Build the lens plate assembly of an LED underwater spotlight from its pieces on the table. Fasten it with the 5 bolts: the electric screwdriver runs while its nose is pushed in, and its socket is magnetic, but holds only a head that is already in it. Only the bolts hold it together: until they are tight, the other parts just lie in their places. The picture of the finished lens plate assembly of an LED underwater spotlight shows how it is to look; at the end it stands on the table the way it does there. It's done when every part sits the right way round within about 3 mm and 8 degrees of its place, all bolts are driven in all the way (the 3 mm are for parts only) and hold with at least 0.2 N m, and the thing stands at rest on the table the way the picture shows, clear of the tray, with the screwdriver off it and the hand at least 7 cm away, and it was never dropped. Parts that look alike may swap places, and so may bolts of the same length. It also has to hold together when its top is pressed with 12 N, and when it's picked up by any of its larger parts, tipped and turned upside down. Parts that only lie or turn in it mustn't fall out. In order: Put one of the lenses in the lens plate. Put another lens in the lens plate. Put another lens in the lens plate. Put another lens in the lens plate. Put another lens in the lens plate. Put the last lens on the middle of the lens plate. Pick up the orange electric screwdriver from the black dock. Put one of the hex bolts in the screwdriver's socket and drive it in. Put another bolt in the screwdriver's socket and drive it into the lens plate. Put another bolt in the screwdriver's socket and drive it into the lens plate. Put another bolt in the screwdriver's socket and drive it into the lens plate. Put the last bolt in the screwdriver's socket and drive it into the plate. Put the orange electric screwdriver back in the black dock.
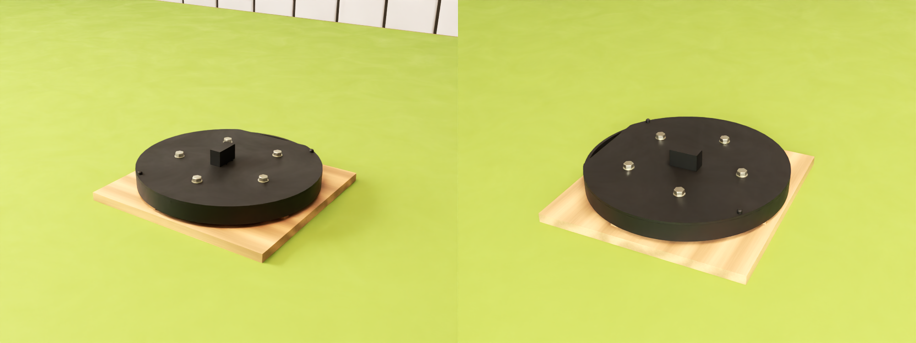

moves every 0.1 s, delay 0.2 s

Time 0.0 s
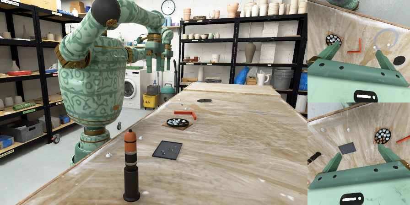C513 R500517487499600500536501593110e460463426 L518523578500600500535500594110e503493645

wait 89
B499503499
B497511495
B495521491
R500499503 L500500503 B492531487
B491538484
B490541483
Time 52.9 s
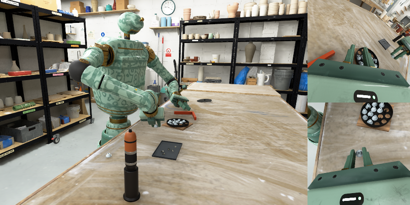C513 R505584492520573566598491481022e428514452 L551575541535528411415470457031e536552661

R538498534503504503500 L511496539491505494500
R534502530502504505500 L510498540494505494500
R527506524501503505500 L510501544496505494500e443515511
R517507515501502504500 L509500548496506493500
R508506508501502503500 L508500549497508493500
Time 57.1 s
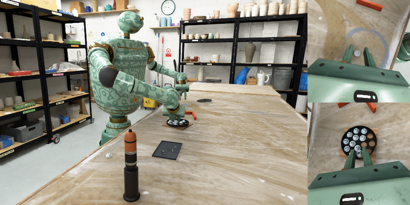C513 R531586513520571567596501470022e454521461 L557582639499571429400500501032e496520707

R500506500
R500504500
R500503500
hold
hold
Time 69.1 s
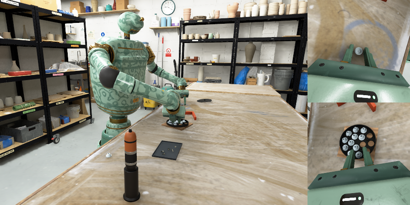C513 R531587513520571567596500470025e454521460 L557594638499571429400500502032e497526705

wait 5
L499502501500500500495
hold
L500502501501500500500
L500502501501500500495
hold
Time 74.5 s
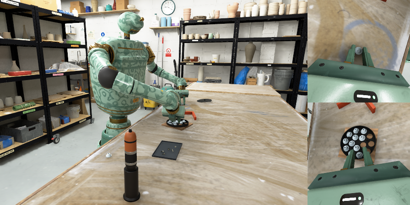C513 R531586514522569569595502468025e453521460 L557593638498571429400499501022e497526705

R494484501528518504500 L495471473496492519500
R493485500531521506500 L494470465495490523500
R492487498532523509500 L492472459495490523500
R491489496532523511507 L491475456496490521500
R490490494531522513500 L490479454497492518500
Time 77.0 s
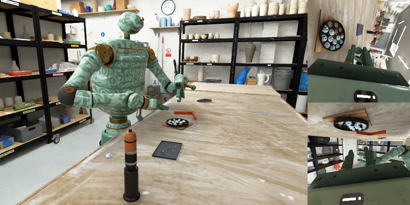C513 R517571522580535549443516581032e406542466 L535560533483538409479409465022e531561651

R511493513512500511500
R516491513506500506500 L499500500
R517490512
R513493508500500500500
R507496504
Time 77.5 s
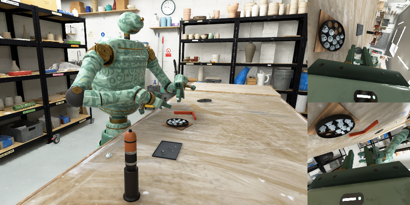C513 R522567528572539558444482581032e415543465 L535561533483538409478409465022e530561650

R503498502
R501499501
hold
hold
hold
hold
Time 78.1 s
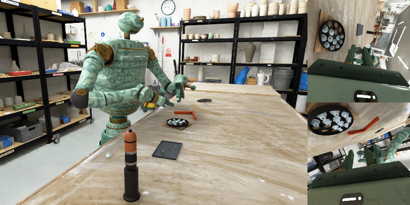C513 R525566530572539558444483581032e420545466 L535561533483538409478409465022e530561650

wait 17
R503498502
R506496504
R510495506
R512494507
R514493507
R514494507
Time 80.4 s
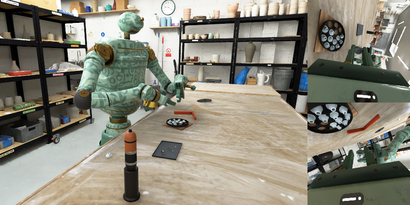C513 R528564532572539558444483581032e423547467 L535561533483538409478409465022e530561650

R512495506
R509495505
R506496504
R503498502
R501499501
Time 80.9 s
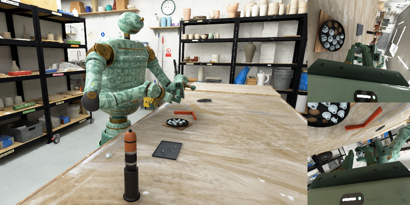C513 R534562535572539558444483581032e430549469 L535561533483538409478409465022e530561650

hold
R500499501500500500495
hold
R499500500
R499500500
R499500500500500500495
hold
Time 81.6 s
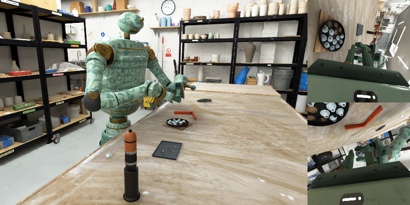C513 R535561535572539558444483581027e432549470 L535561533483538409478409465022e530561650

R500499500500500500495
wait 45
L499499500500500500514
L499499500500500500510
hold
hold
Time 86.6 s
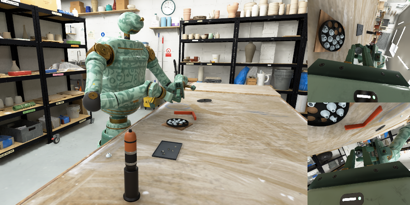C513 R535561535572539558444483581022e432549470 L535560533483538409479409465026e530561650

L501499501
R498501500 L502499502
R496502498 L505498503
R493503496498499499500 L509495508500500499500
R491504494495498497500 L514493514500501498500
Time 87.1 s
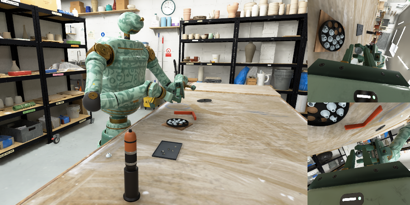C513 R535562535572539558444483581022e431549470 L535560534483538409478409465032e530561651

R490506493489495494500 L518493524500502496500
R491506494483492490500 L519495532501504493500
R495506494476488486500 L517497541501506489500
R498506494470486484500 L515500548501507487500
R500506494468485483500 L512503552501507487500
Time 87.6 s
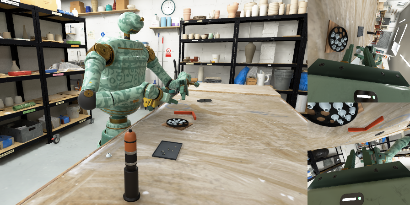C513 R530564532571541557438500578022e427547467 L543558543483540410472410466032e534555660

R501506494468484483500 L510505552502506488500
R502506493468483484500 L508506552502506489500e485469542
R503506493467482484500 L507507553501506489500
R503507493467482485500 L507508553501506490500
R504507493468481485500 L506508552501506490500e480467531
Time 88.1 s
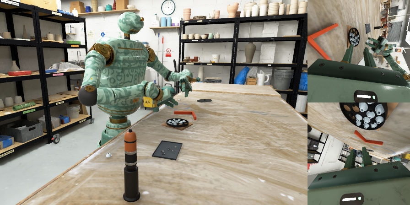C513 R531568529570551551429557541022e430541463 L550559570483546413449420468032e530539683

R505507493468480485500 L505508552501506490500
R505507493469480486500 L504508551502505491500e470487521
R505507493468480486500 L504508553502505491500
R505508494468480487500 L504508553502505491500
R506508494468479488500 L504508554502505491500
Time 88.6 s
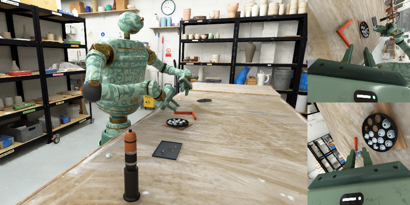C513 R533572525568560542446580474022e435536461 L554563598483551415432432473032e518525700

R506508494468478489500 L504508554502505490500
R505509494468478489500 L503509555502505490500
R504509495469478489500 L503509554502505491500
R504509496469478490500 L502510554502506490500
R504510497470479492500 L502510554503506490500
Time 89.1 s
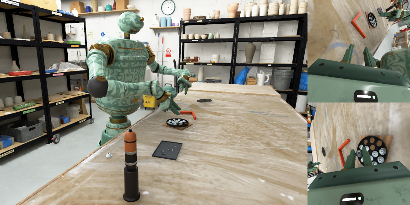C513 R536576522567567531484555418022e442531460 L556567626486556418419446478032e501525705

R503512497473481493500 L501511555503506489500
R502512498479485495500 L501511555503506489500e489497502
R501510498487490497500 L500511555503506488500
R501508499493495498500 L500511555504506487500e492503500
R500504500497498499500 L500513555505507485500
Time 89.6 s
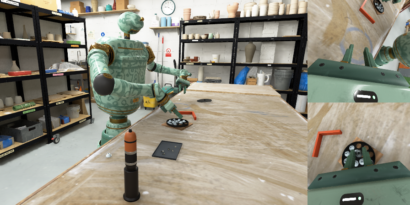C513 R538582520568571521523507403022e448529461 L558571654489561421408465486032e494522707

L499515552505508485500e497500500
L498517547505508486500
L497517539505507488500
L497514526504505492500
L498511515502502495500
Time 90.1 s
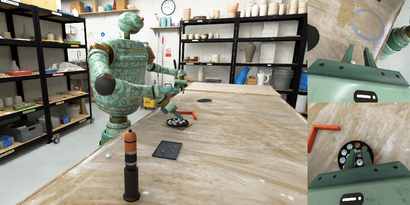C513 R538584520568571520528500404022e448529461 L559578681496568427400491497032e492522707

L499506507501501498500
L499502503501500500500
hold
hold
hold
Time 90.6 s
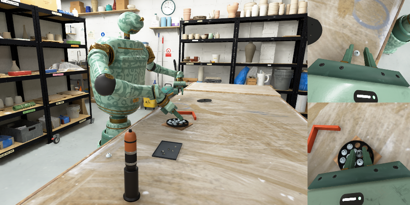C513 R538585520568571520528500404022e448529461 L558582689499570429400500502032e492522707

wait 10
R500500500
R500503500
R501507500
R501509499
R501510499
R501509500
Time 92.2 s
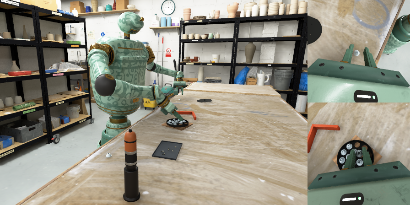C513 R538586520568571520528500404022e449530462 L558582689499571429400499501032e492522707

R500507500
R499505500
R499503500
R500501500
hold
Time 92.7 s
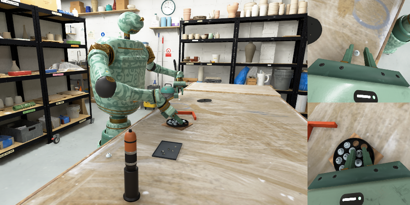C513 R539591519568571520528500404022e449532463 L558582689499571429400499501032e492522707

hold
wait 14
R499500501
hold
hold
hold
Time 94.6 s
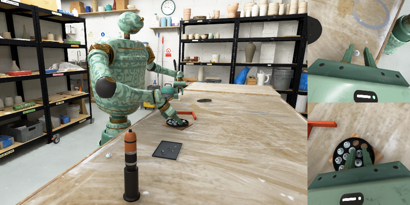C513 R538591520568571520528500404022e449533463 L558582689499571429400499501032e492522707

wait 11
R500499499
hold
hold
hold
R500500500
hold
hold
hold
hold
hold
hold
hold
hold
hold
hold
R499500500500500500515
R499500500500500500503
R500499500500500500495
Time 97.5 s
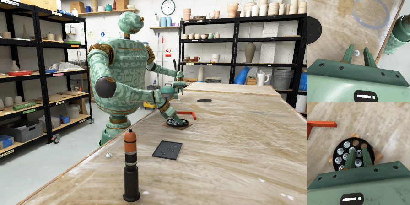C513 R539591519568571520528500404022e449533463 L558582689499571429400499501032e492522707

hold
R500500500500500500495
hold
hold
hold
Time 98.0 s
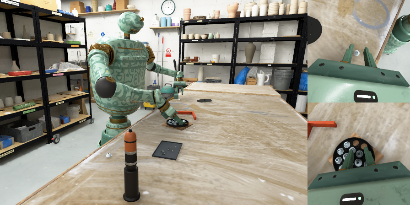C513 R539591519568571520528500404026e449532463 L558582689499571429400499501032e492522707

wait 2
R499499500
R500496500
R500493500
R500491500
R500492499
R500494499
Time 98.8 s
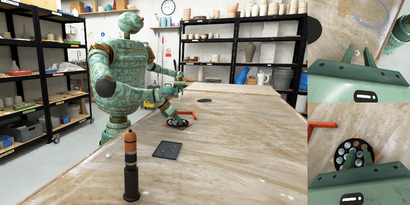C513 R539589519568571520528500404025e449532463 L558582689499571429400499501032e492522707

hold
hold
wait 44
L500501500
L500506500
L499512499
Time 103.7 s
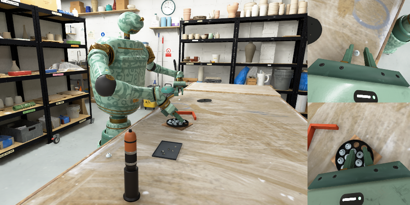C513 R539587519568571520528500404025e449530462 L558582689499571429400499501032e492522707

L499518498
L499521498
L500519499
L500515499
L500509500
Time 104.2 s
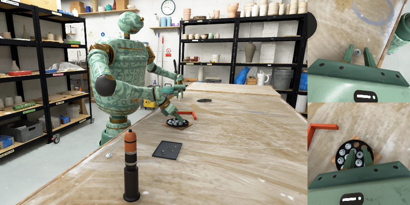C513 R539587519568571520528500404025e449530462 L558591688498570429400499501032e494525706

L499504500
hold
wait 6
L499502500500500500495
hold
L500502500501500500495
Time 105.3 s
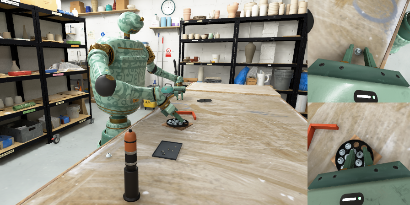C513 R539587519568571520528500404025e449530462 L558594688499570429400500501032e495526705

hold
L500502500501500500495
L500502500500500500500
L500502500500500500495
hold
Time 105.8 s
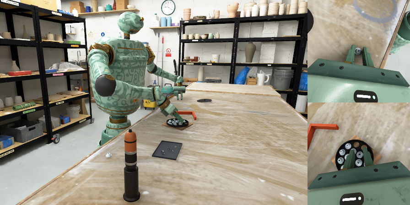C513 R539587519568571520528500404025e449530462 L558594688499571429400500502022e495526705

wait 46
R500499500500500499500 L500501500
R500496497501501498500 L499498499
R500492491502503494500 L499493496498499500500
R499488482503505489500 L499484490493498500500
R497485472504506484500 L500476483486497500500
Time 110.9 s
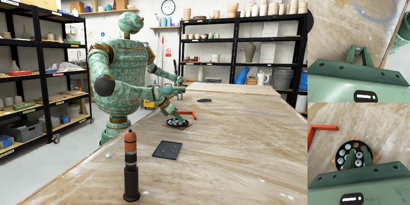C513 R539586518569569520527501404025e448531462 L558593687499570429400500501022e495526705

R494483464505505481500 L502469475479495500500
R489485457505503480507 L504465470473493500500
R484487455503500481500 L504461469470493501500
R479489454502497484500 L504459470469493502500
R476491455501495486500 L504456471470493502500e486527487
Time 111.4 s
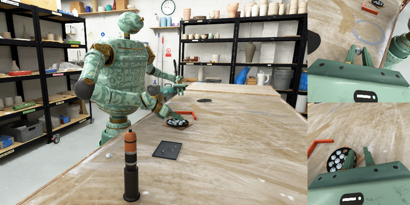C513 R535579501588544518519501402032e428534459 L559579676506543410400498493022e491529705

R473493456499493488500 L503454473471493502500
R470496457498491490500 L502453474471493503500
R469496458498490493500e474494505 L501454475472494505500
R468497459498490494500 L501455475474494506500
R466497460498490496500 L502456473475494506500
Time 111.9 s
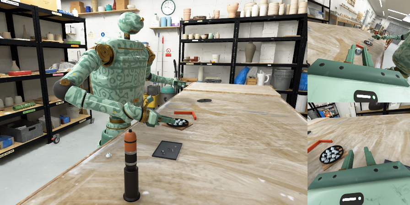C513 R521575478592525529531496405032e404535462 L560555661517493402402486484022e483542698

R464499462497489498500 L502458471476495507500
R463499463496488499500 L502461469478496509500
R462500464495488501500e501483493 L503464465480496510500
R461501465495488504500 L503468461482497511500
R460502467494488506500 L503472458485498512500
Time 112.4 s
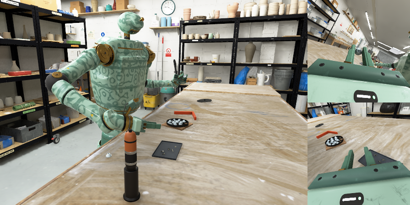C513 R503574458586523545549489413032e398528461 L561534646529457414407466486022e474556685

R458504469493488509500 L503478455487499512500
R456504471492489511500 L502482452490500512500
R455505475492490514500 L502486451492502511500
R454507477491491518500 L501489449494503511500
R456509480490493520500 L501492448497503511500
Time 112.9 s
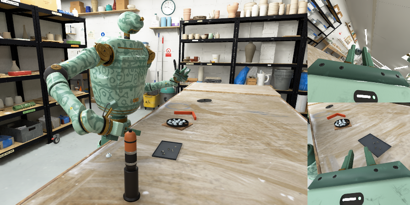C513 R480576442571541558567488427032e399520458 L563521622541446427417445495022e470564673

R461511483490496518500 L500495448499504510500e517503503
R468512487492497515500 L498498448500505509500
R479510492495498510500 L497501448501505509500
R489507496497499506500 L497502447503505508500
L495503447504506508500
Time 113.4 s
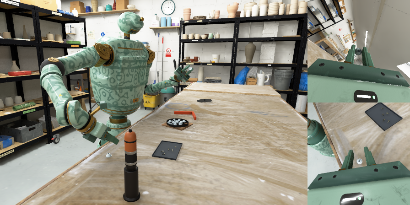C513 R460581433549568555575499434032e396513457 L563518594545449426428431503022e477567670

R499500500 L493505447505507507500
L492507447506507506500
L491508448507507506500
L490510449508508505500
L489512451509508504500
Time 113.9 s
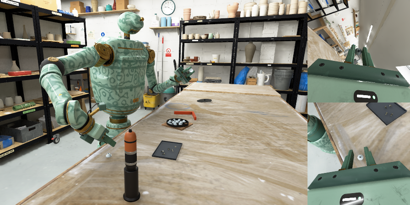C513 R458582432546571554576501435032e396513457 L559520566542460418437422506022e500566671

L487514451510508503500
L485516451511508503500
L484517452512509502500
L483519454513509500500
L481522455515510499500
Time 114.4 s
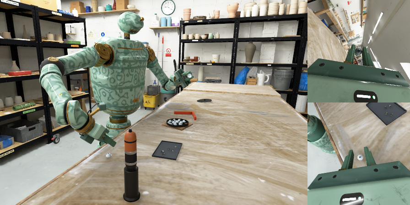C513 R458582432546571554576501435032e396513457 L553527539532476408443418502022e528558662

L480525457516510498500
L479528460517510497500
L478532463519510495500
L478535467521510492500
L480539472523510489500
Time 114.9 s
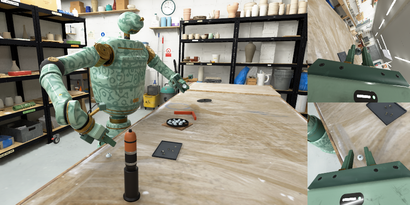C513 R458582432546571554576501435032e396513457 L542539517515500401440421491022e546548644

L482542479525510487500
L485545487526510483500
L491547497527510479500
L498546506528509477500
L505542513527507475500
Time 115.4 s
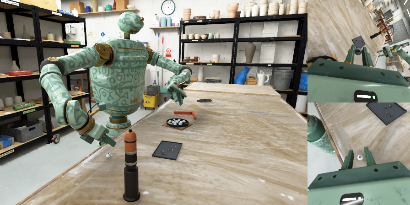C513 R458582432546571554576501435032e396513457 L532561505503539408420446475022e558529623

L509537515523505476500
L511530511518504480500
L510523506513502486500e495494481
L507515500507501492500
L503509498
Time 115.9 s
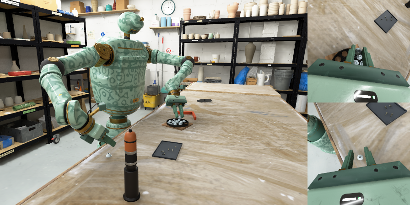C513 R458582432546571554576501435032e396513457 L536581510516569429404494472022e559511606

L501504498
L499501500500500500500
L499499500
hold
hold
hold
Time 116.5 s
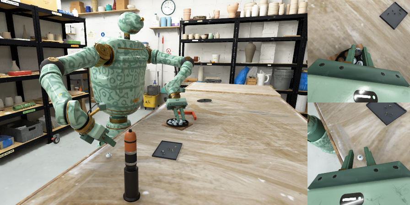C513 R458582432546571554576501435032e396513457 L538584510519571432404500472022e558512603

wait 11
L500502500
L501506501
L501509501
L501509501
L500508501
L500507501
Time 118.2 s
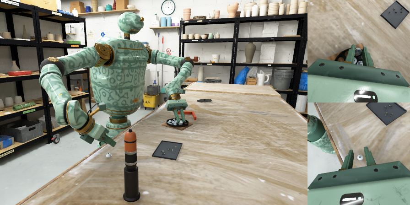C513 R458582432546571554576501435032e396513457 L538587510519571432404500472022e557513603

L500505500
L499504500
hold
hold
hold
